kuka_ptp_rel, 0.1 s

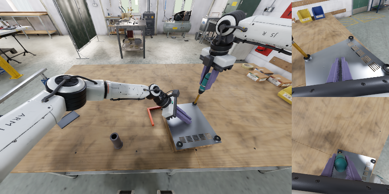R joints 109 40 -104 76 -83 94 -71, 552 -306 241, 4 -13 -99, -97 -26 0, 33. L joints 84 0 -111 66 -32 36 -74, 431 -227 97, -20 -77 -61, -97 25 0, 9. Torso joints 341. Base. Head 0 45. Camera 150 1 553, 71 0 -71, 0 -100 0

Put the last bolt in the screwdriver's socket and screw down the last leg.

R: GRIP(0.4)
L: GRIP(9.5)
